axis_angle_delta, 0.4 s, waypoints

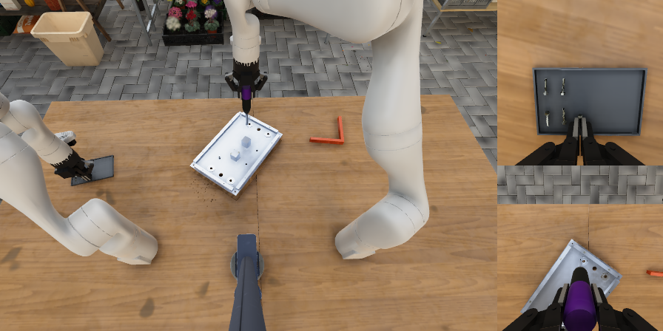R 517 -9 216, 1 0 -100, 0 -100 0, 31. L 317 576 28, 0 1 -100, 24 -97 -1, 2. Camera -94 -2 808, 49 -1 -87, -2 -100 0

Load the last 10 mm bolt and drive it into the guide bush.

right position: -0.1 0.0 0.4; rotation: 0.81 0.58 0.07 0.5; gripper: 0.0
left position: 0.0 -0.6 1.9; rotation: -0.75 0.14 -0.64 1.6; gripper: 0.0
